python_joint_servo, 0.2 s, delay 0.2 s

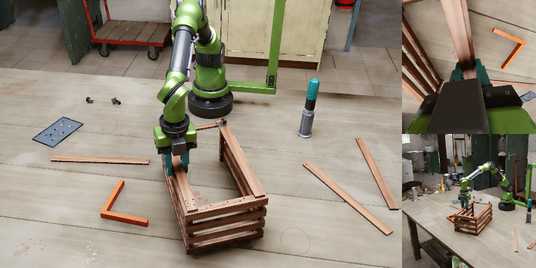R joints 7 37 9 74 -30 82 -45, 507 -12 145, 0 -2 -100, 42 -91 1, 31. Camera 1207 175 805, -78 -14 -61, -17 99 -1
arm.servo_j([0.122, 0.647, 0.162, 1.294, -0.522, 1.432, -0.788])
arm.gripper.move(0.031)

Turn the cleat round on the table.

arm.servo_j([0.125, 0.691, 0.196, 1.220, -0.559, 1.475, -0.968])
arm.gripper.move(0.000)
